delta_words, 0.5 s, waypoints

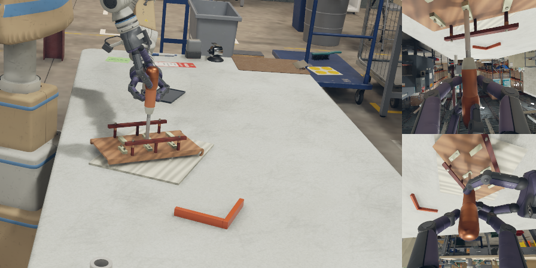R -87 517 1703, 44 90 -5, 14 -1 99, 29, tips 0 -23 145, 0 22 145. L -87 566 1708, 18 31 -93, 98 0 19, 24, tips 0 22 145, 0 -19 146. Base. Camera 739, 3 36 93, 100 -9 0

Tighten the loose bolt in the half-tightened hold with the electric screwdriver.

R right 0 tipaway 0 close 15t500522491i500467485 L left 1 close 16t500477490i500532484 B500500500
